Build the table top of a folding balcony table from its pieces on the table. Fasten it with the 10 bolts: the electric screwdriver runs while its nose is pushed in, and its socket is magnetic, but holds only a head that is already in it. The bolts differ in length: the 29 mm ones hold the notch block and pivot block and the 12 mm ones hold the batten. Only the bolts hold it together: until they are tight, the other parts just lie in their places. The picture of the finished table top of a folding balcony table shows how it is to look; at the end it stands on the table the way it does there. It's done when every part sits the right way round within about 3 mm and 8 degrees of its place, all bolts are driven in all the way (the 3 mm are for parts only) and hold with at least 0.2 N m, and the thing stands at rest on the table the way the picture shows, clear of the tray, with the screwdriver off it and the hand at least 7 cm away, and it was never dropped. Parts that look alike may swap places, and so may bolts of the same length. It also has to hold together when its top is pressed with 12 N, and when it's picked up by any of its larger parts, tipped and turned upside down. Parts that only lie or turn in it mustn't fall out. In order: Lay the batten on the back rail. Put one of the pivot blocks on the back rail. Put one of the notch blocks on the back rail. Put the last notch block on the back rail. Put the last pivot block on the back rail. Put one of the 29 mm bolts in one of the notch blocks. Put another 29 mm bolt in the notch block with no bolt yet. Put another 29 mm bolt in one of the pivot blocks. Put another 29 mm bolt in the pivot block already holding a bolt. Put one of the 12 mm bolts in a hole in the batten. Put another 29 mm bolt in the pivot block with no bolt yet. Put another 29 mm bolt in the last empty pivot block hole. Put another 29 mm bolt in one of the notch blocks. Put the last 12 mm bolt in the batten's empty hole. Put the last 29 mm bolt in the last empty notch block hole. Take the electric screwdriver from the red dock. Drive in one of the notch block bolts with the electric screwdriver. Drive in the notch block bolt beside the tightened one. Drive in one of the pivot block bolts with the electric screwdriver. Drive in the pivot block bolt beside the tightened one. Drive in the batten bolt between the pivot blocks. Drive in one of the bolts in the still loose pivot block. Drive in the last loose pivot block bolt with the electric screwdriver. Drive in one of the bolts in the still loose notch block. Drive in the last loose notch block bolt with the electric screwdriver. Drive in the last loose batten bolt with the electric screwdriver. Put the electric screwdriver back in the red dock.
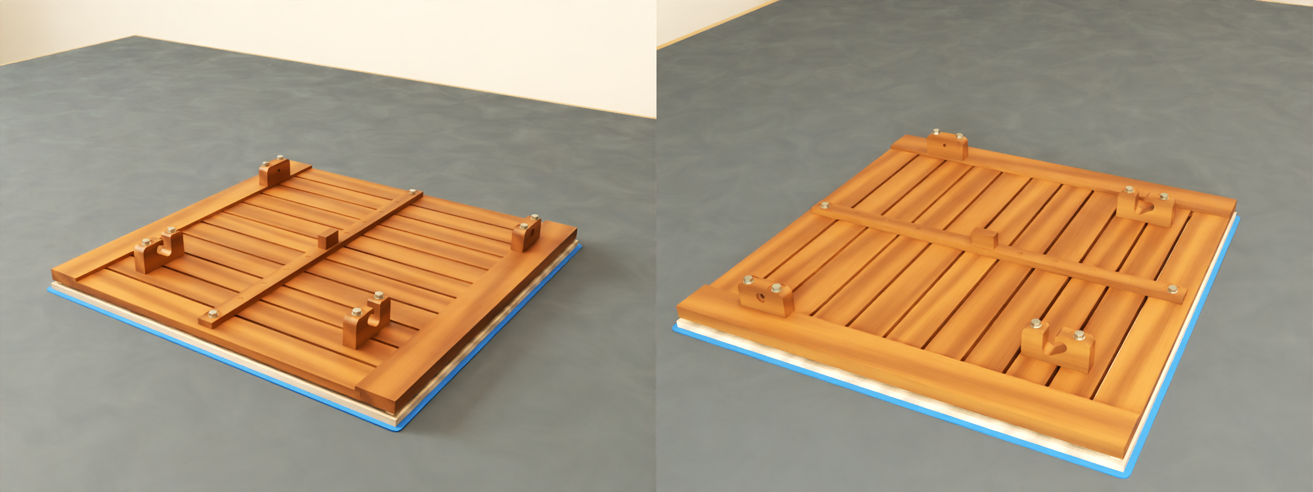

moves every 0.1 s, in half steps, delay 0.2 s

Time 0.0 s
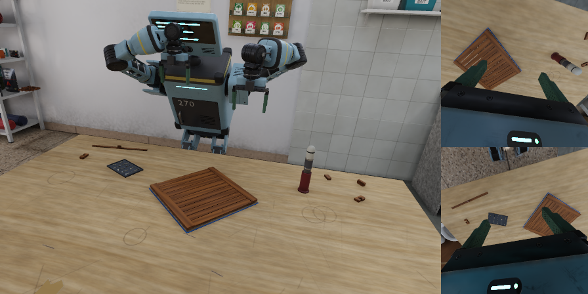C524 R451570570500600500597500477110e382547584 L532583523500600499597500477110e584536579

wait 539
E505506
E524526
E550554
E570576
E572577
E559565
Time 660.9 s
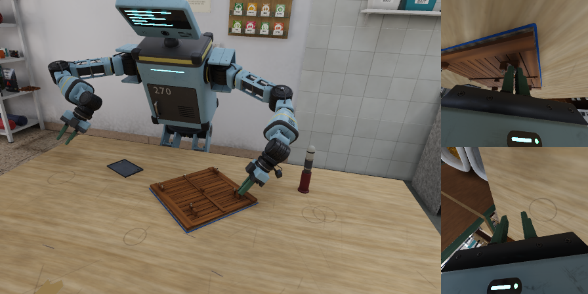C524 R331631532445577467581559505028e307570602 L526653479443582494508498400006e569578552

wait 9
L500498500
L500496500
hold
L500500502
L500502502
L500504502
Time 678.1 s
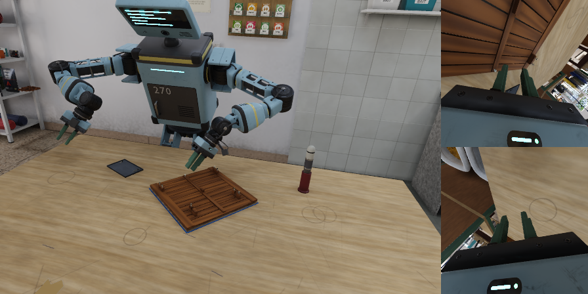C524 R331631532446577467581559505028e307570602 L471643506443576469444437446028e569579552

L434504533472522488500
L432502533472522488500
L432502533472522488500
L432502535472522488500
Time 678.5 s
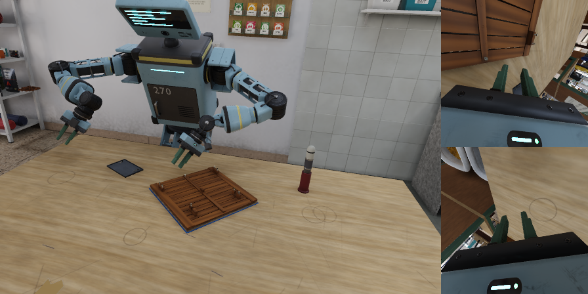C524 R331631532445577467581559505028e307570602 L457644513444574463431434470028e559588545

L432504535474520486500
L430502534474520486500
L430500532474520486500e420526466
L430500532473520484500
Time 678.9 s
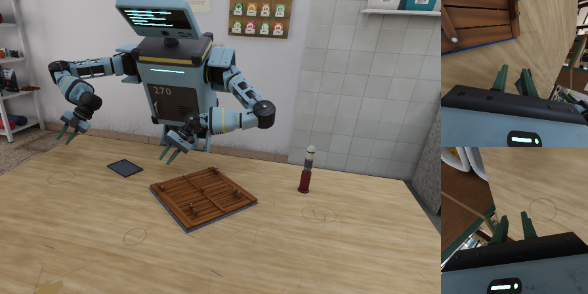C524 R331631532445577467581559505028e307570602 L441644521445572457422438495028e545596539

L432500533473518484500
L435502537473518484500
L435502537473520482500
L434502535473520482500
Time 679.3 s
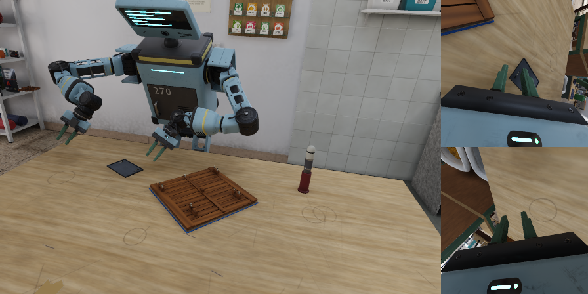C524 R331631532445577467581559505028e307570602 L426644528447569450416449519028e526601533

L432502533475518481500
L430504532475518481500
L430504534475518481500
L433506537475516481500e401494508
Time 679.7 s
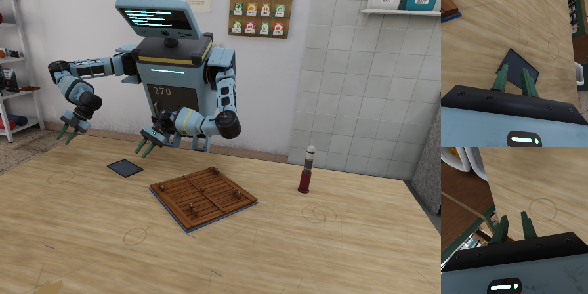C524 R331631532445577467581559505028e307570602 L413644535448566445415464537028e510603531

L435504537475516481500
L438502534477516481500
L447506527482514484500
L458510521485512487500
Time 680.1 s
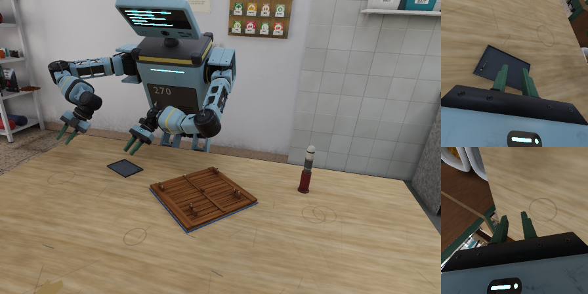C524 R331631532445577467581559505028e307570602 L396646543450561439417488555028e484602534

L474516513490506492500
L493520506
L503514503
hold
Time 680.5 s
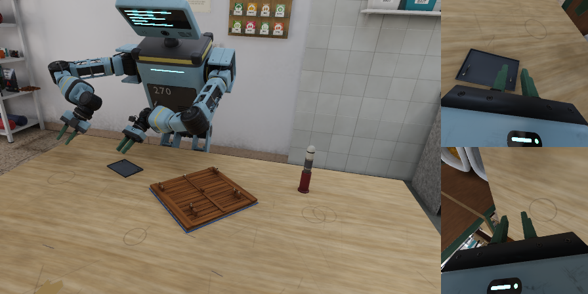C524 R331631532445577467581559505028e307570602 L388648547451559436421501561028e476602538

hold
hold
hold
hold
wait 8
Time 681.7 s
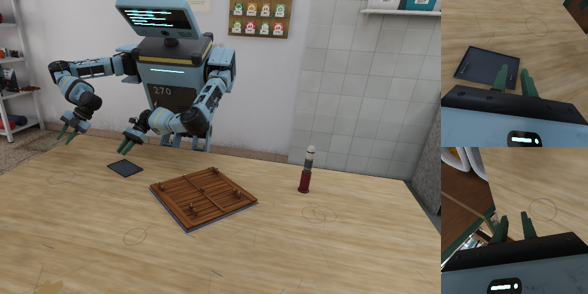C524 R331631532446577467581559505028e307570602 L389649548451559436421500561028e476603538

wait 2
L500508500500502500492
L500518500
L500528500500502500484
L500534500
L500532500500500500482
L502522501
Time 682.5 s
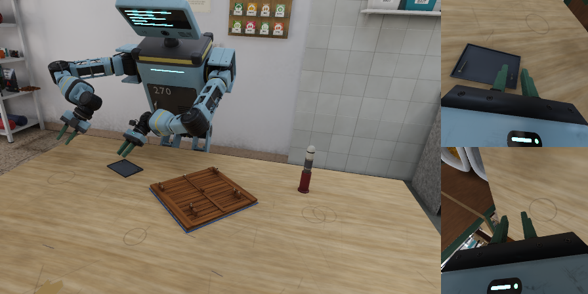C524 R331631532446577467581559505028e307570602 L389654548450559437421500562028e477605539

L504512499
L505506497
L505502495
L505500495
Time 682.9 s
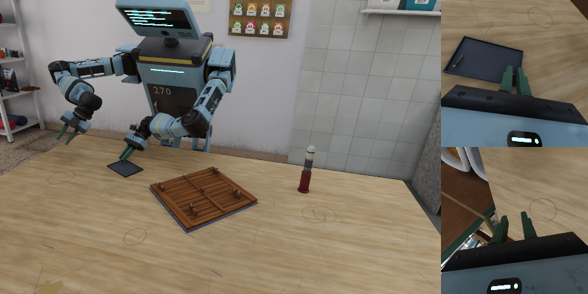C524 R331631532446577467581559505028e307570602 L389658548450559436421500562010e477606540

L505500495
hold
L500500500
L497500503
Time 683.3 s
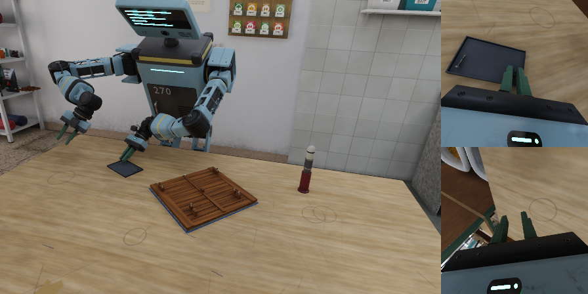C524 R331631532446577467581559505028e307570602 L390658546450559437421500562010e479606539

hold
hold
hold
hold
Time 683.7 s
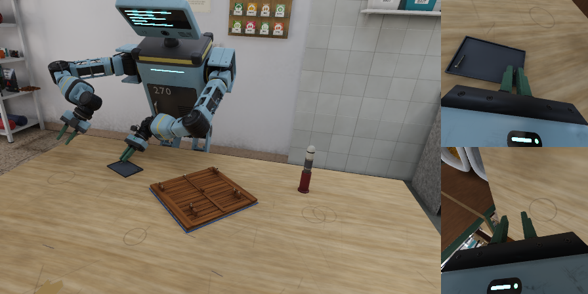C524 R331631532446577467581559505028e307570602 L390658547450559436421500562010e478606539

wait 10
L500500500500502500500
L500500500500510500500
L500500500500518500500
L500500500500522500500
L499502502500522500500
L500502502500514500500
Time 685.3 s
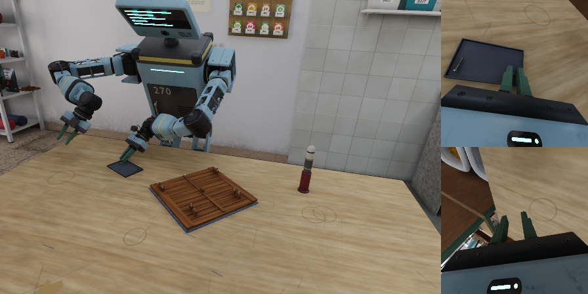C524 R331631532446577467581559505028e307570602 L390658547443559443429500570010e481604536

L500502502
L500502500
hold
L500502500
L500502500
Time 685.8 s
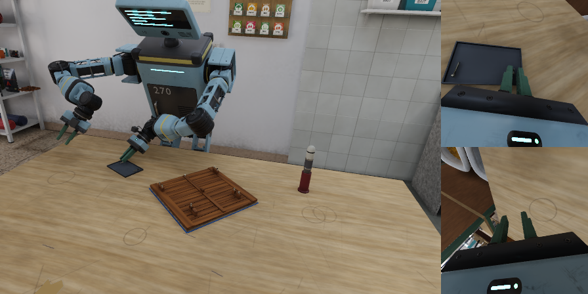C524 R331631532446577467581559505028e307570602 L390659547440559446433500575010e483602535

hold
hold
L500500500500500500490
hold
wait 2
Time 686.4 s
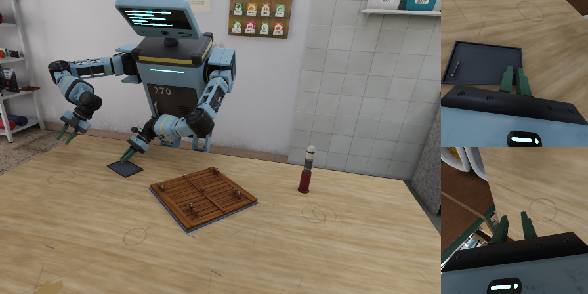C524 R331631532446577467581559505028e307570602 L390659547440559446433500575009e483603535

hold
hold
hold
hold
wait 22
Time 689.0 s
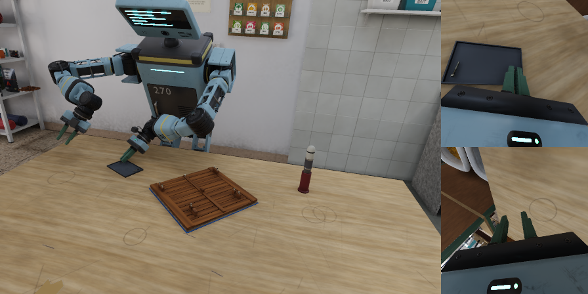C524 R331631532446577467581559505028e307570602 L390659547440559446433500575004e483603535

L500492500
L501480498
L514472488505494503500
L530474478515488509500
L542482471522482513500
L548490468524480515500
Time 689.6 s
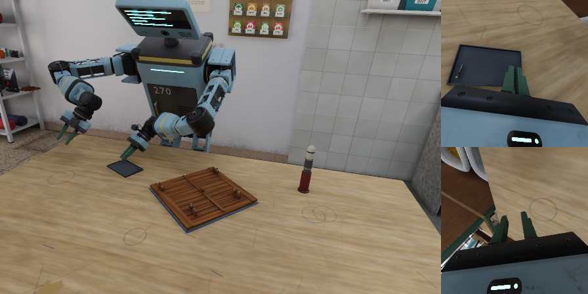C524 R331631532446577467581559505028e307570602 L391655546440559446432499573004e484601534

L548496468524478515500e564498491
L549496465524478515500
L551498463524478515500
L553504462524478515500
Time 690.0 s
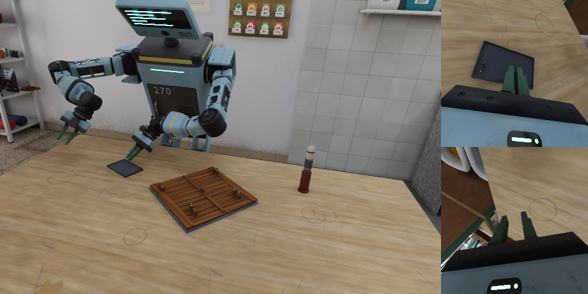C524 R331631532446577467581559505028e307570602 L402653538442563448422477559004e502600531

L551504463524478515500
L550504461524476513500
L548502461524476513500
L546500462524476513500
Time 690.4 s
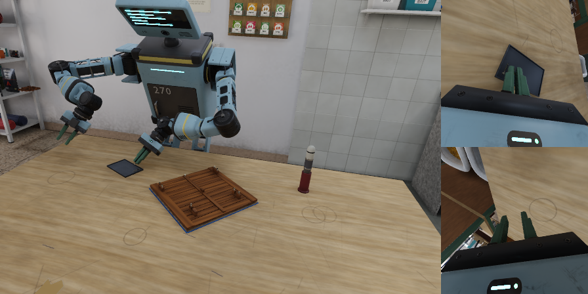C524 R331631532446577467581559505028e307570602 L414653530444566451418459539004e517601531

L546498462524476513500
L547498464524476513500
L549496463522476513500
L551494463522476513500
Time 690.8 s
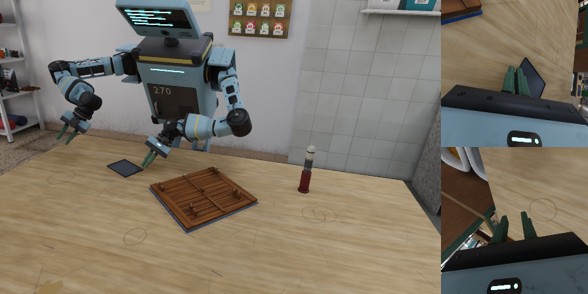C524 R331631532446577467581559505028e307570602 L424653522446570453417446515004e529599534

L551496465524476513500
L551498465524474513500
L549500465522474513500e542482510
L547496466521474511500
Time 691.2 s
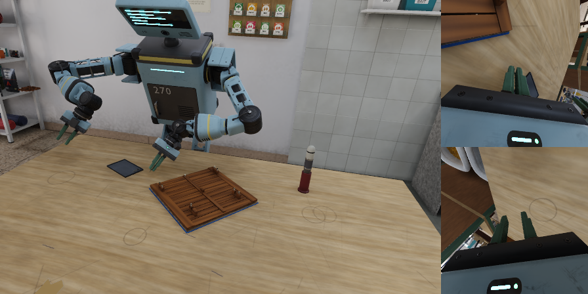C524 R331631532446577467581559505028e307570602 L436652514447572455423437490004e541597537

L547494466523474511500
L547494464523474511500
L549498465521474511500
L551500465521474511500
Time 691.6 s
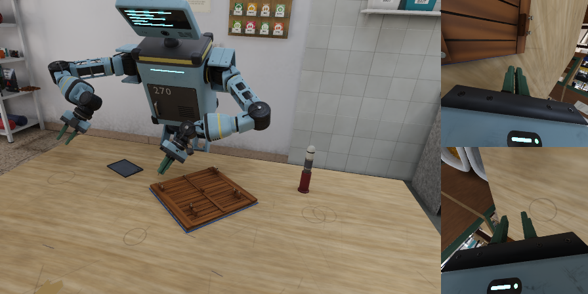C524 R331631532446577467581559505028e307570602 L446652506449575458433435464004e549592539

L551502465521474511500
L549500463521472509500
L549500463521472509500
L548498461521472509500
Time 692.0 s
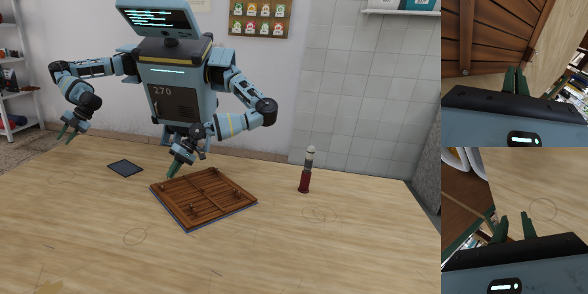C524 R331631532446577467581559505028e307570602 L457652499451578460449437441004e555589542

L549498463521472509500
L551498465521472509500
L551498463519472510500
L551500463519472510500
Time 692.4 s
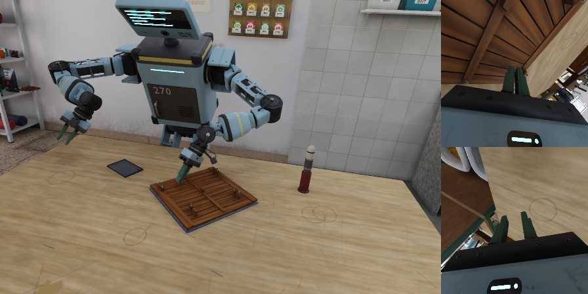C524 R331631532446577467581559505028e307570602 L467651492453580462465444425004e559586544

L549500465520472507500
L549494465520470507500
L547492466518470508500e506484501
L549496463518470508500
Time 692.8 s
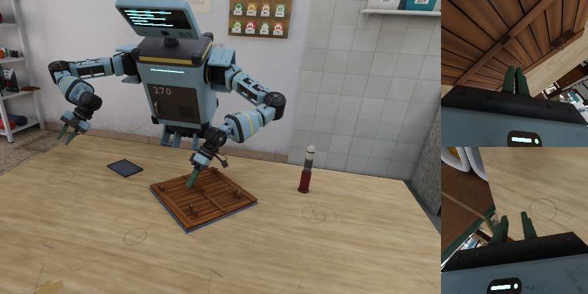C524 R331631532446577467581559505028e307570602 L478651484456582465486455412004e562584546

L548498461518470508500
L546500462518470508500
L549498463518470508500
L551498465518470506500
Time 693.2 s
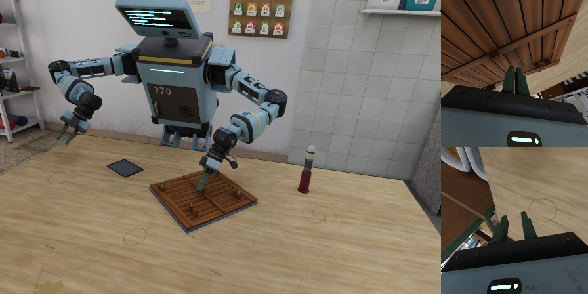C524 R331631532446577467581559505028e307570602 L489650475458585467513470405004e563582546

L551498465518470506500
L549498463518470506500
L548496461518470506500
L547496464516470506500
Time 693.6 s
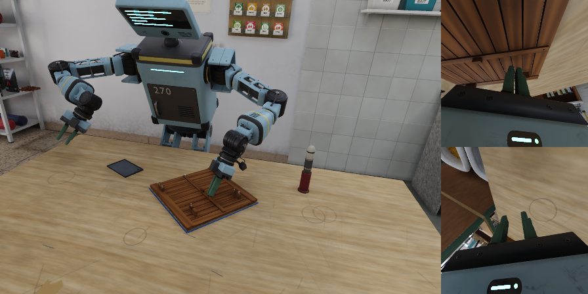C524 R331631532446577467581559505028e307570602 L500650467461587470536485408004e562581545

L540502470514474505500
L534512477511480503500
L519516487507488502500
L507520496e495500495
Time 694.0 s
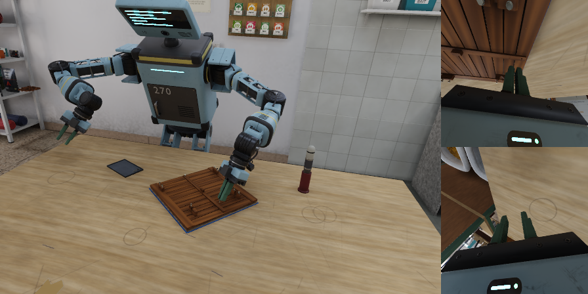C524 R331631532445577467581559505028e307570602 L510650460463589473555497416004e559582543

L502514501
L500506500
hold
hold
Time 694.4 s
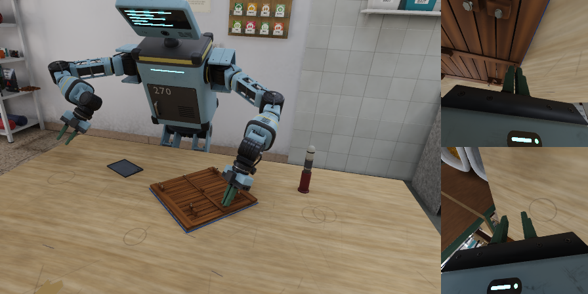C524 R331631532446577467581559505028e307570602 L511653459463589473558499418004e558582542

hold
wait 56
L500504500
L500508502
L500510500
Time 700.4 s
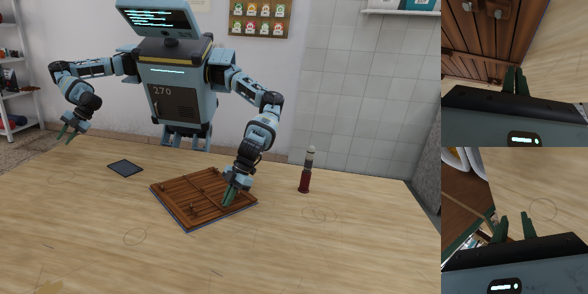C524 R331631532446577467581559505028e307570602 L511653459463589473557499418004e558583542

L500508498
L500506498
L500504500
hold
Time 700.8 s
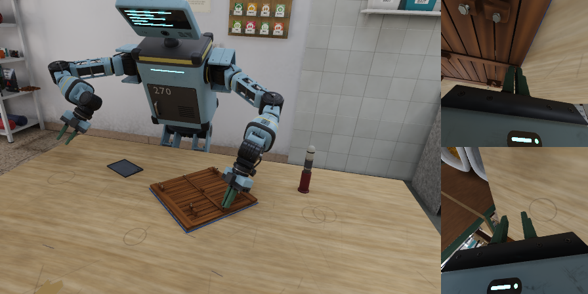C524 R331631532446577467581559505028e307570602 L511655459463589473558499418004e557583542

L500502500
hold
L500504500
hold
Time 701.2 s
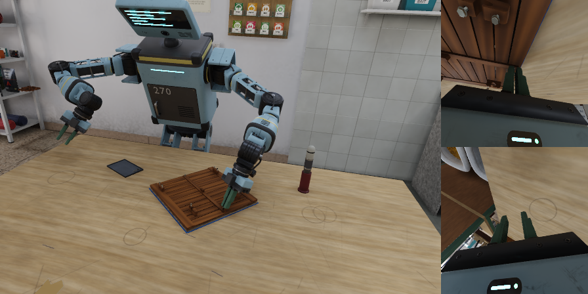C524 R331631533446577467581559505028e307570602 L511655459463589473557499418004e557584542

hold
L500502500
hold
L500502500
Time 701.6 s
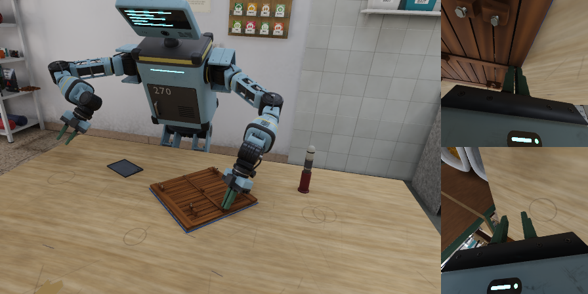C524 R331631532446577467581559505028e307570602 L511656459463589473557499418004e557584542

hold
L498502500
L498504500
L498506499
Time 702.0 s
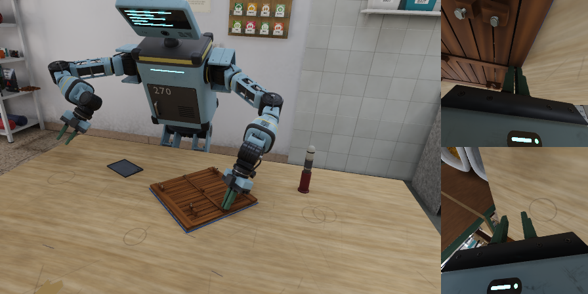C524 R331631532446577467581559505028e307570602 L511657459463589473557499418004e557584542

hold
L500500500
hold
hold
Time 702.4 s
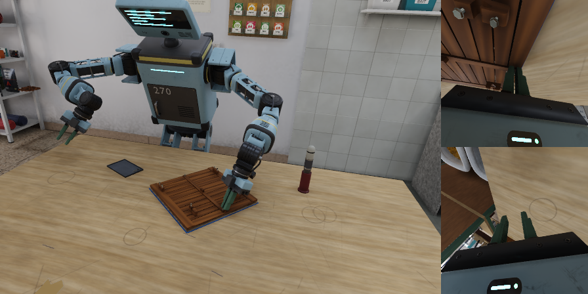C524 R331631533445577467581559505028e307570602 L511657459463589473557499418004e557584542

hold
hold
hold
hold
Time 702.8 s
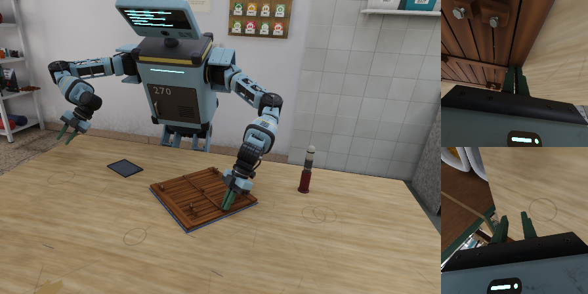C524 R331631532446577467581559505028e307570602 L511657459463589473557499418004e557584542

hold
hold
hold
hold
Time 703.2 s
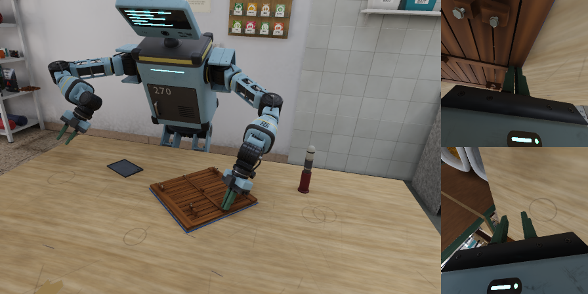C524 R331631532446577467581559505028e307570602 L511657459463589473557499418004e557584542

hold
hold
hold
hold
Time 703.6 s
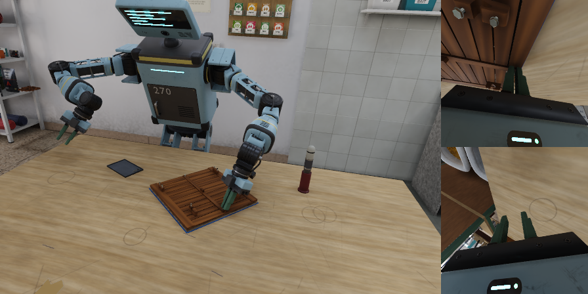C524 R331631532446577467581559505028e307570602 L511657459463589473557499418004e557584542

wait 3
L498500500
L500498500
hold
hold
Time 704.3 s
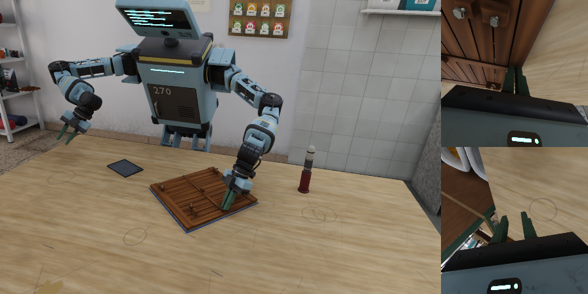C524 R331631532445577467581559505028e307570602 L511657459463589473557499418004e557584542

hold
L502500500
L502502500
hold
L500502500
L500502500
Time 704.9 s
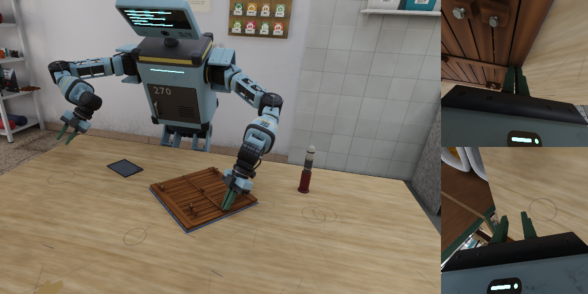C524 R331631532446577467581559505028e307570602 L511657459463589473557499418004e557584542

hold
L500504500
L500506500
hold
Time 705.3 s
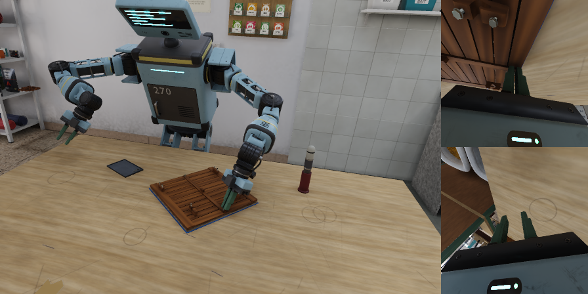C524 R331631533446577467581559505028e307570602 L511657459463589473557499418004e557584542

L500500500
hold
hold
hold
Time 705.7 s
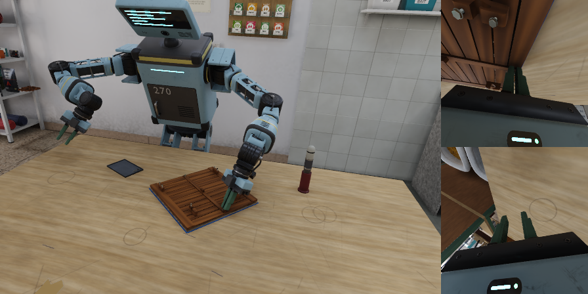C524 R331631533446577467581559505028e307570602 L511657459463589473557499418004e557585542

hold
hold
hold
hold
